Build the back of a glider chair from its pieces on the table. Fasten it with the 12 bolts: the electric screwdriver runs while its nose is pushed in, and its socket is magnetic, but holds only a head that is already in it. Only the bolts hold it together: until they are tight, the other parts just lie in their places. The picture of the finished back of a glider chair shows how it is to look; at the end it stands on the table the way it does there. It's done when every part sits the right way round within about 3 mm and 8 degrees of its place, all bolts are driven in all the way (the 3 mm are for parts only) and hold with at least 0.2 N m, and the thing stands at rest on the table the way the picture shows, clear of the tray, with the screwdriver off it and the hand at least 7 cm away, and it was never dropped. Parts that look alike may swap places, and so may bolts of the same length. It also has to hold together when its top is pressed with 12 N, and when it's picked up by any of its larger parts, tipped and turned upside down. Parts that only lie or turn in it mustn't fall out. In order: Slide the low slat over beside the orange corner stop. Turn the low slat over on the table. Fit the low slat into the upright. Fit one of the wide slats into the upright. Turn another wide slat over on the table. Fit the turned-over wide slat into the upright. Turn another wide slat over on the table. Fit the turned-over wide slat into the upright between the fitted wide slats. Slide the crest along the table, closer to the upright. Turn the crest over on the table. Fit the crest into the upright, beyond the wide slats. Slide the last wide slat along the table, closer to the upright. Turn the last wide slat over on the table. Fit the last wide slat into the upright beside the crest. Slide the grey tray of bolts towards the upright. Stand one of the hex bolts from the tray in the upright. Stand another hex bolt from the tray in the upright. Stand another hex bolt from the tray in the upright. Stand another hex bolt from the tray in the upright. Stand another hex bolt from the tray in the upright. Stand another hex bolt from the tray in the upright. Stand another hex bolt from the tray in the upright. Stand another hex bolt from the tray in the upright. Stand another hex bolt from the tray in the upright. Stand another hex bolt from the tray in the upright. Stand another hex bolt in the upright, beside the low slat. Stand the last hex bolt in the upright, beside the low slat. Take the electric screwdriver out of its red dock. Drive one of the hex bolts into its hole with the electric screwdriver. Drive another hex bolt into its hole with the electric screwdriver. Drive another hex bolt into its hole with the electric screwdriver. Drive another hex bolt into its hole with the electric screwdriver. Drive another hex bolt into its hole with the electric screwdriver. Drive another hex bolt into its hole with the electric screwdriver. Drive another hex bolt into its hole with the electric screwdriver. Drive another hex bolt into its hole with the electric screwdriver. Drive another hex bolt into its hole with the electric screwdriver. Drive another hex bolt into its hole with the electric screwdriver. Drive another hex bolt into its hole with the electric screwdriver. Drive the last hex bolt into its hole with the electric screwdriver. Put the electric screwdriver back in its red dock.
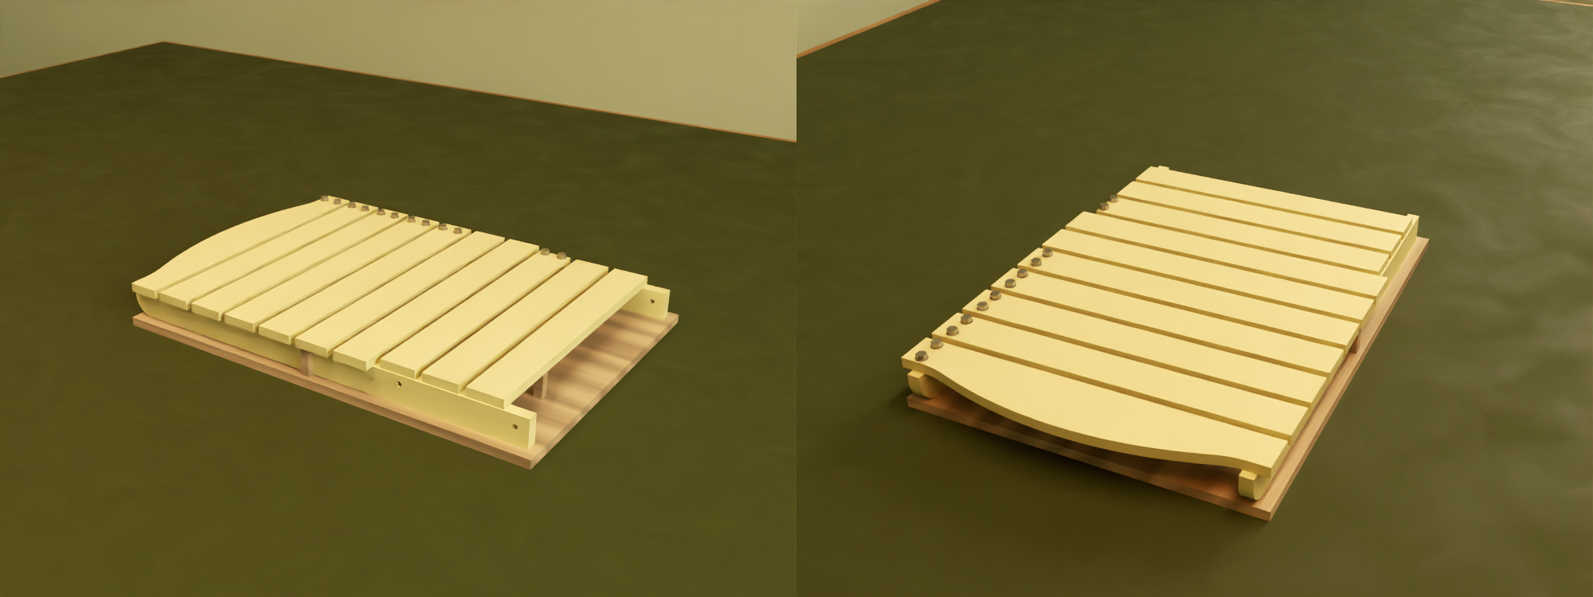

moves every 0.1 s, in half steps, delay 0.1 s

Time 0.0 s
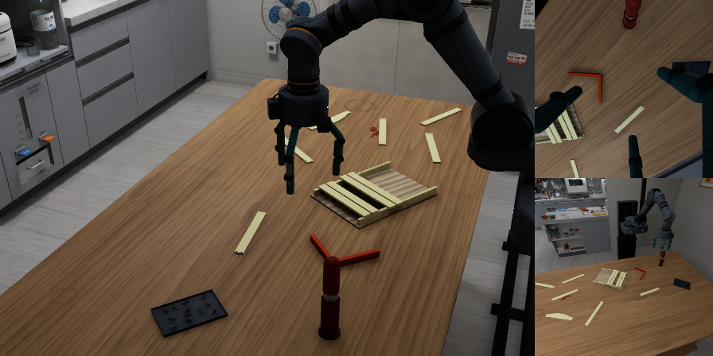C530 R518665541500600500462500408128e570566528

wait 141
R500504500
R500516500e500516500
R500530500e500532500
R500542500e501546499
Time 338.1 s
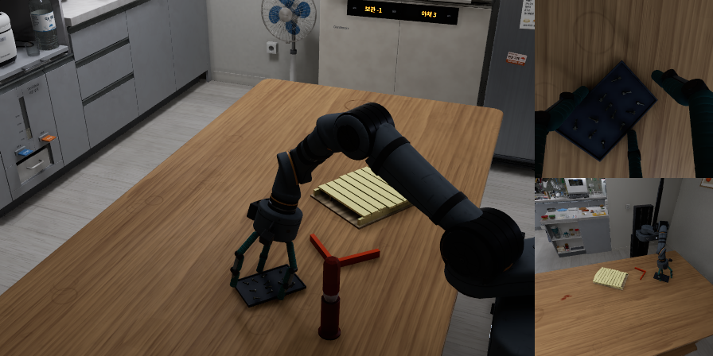C530 R494732535472595486415468457112e546624512

R536496518
R531496515
R525496512
R520494509
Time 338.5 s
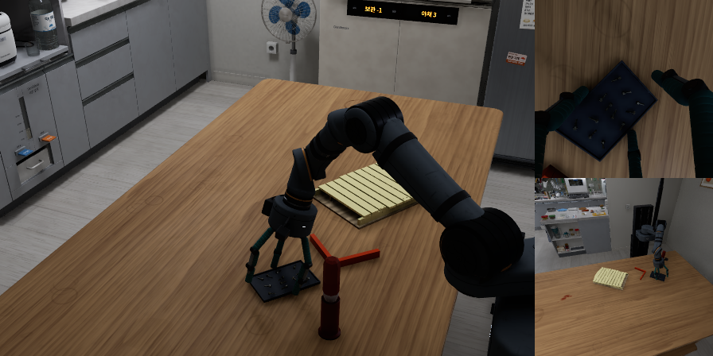C530 R502732539472595486415468457112e550622515

R513496505
R506496503
R503496500
R501498501
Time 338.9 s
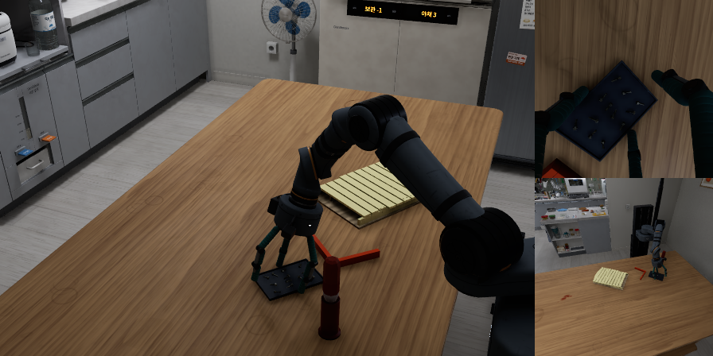C530 R505732541472595486415469457112e552622516

R503500500
R503500500
R501500499
hold
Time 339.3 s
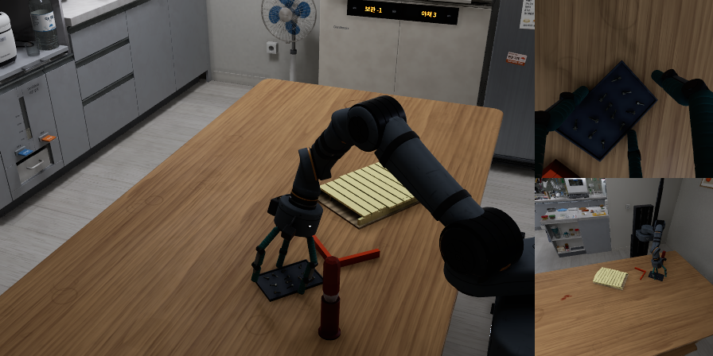C530 R505733541472595485415469457112e552623516

R501500499501500499516
hold
hold
hold
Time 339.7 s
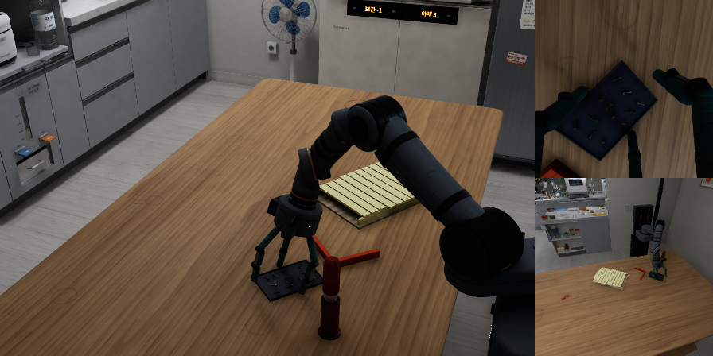C530 R505733541473595486415469457119e551623516

hold
hold
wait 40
R500496500
R500490500
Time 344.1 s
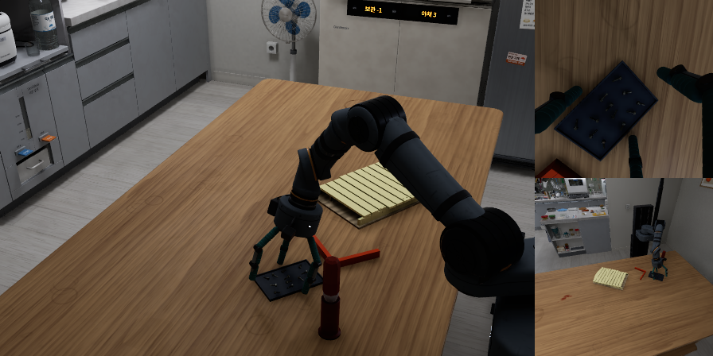C530 R505733541473595486415469457128e551623516

R503480503
R507470507503502497500
R514460517510506493500
R519456526516510488460
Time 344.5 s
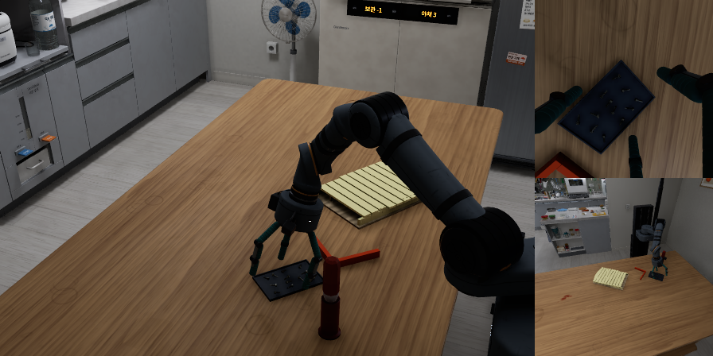C530 R506729542473595487414470458128e552620515

R526460536520514484460
R529470542523516478460
R530486546525516477460
R531504548526516475460
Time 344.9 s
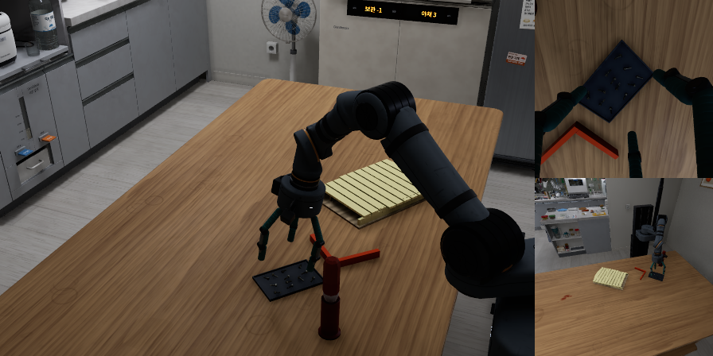C530 R511720549484599503408486463112e553613509

R531520545523516475460
R527528540520514478460
R522526532517510484460
R514518520512506489460
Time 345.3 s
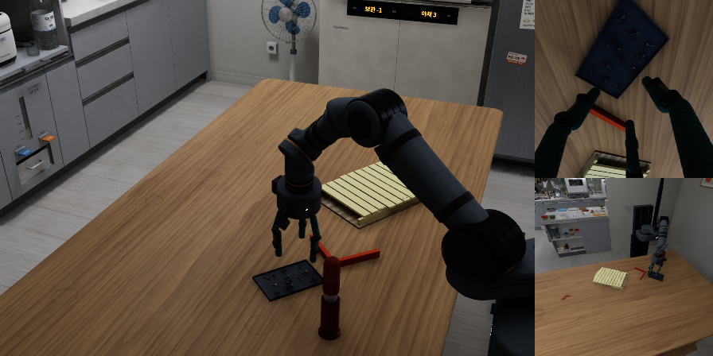C530 R517723558501598520404507473075e549617508

R507508510506502495460
R501504501501500499460
R500500500503500500466
R500500500
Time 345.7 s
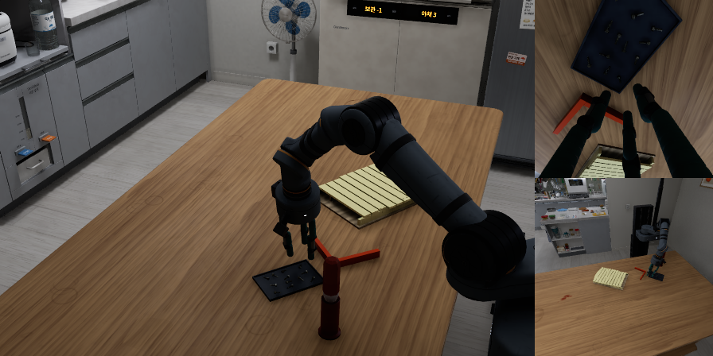C530 R519726561507597524404513476039e547620508

R500500500500500500500
hold
hold
hold
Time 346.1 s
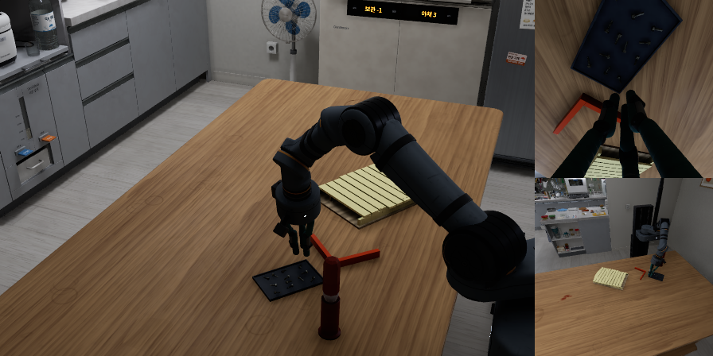C530 R519726561507597525404513476014e547620507

hold
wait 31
R500502497500500500503
R500506494500500500503
R499510490500500500503
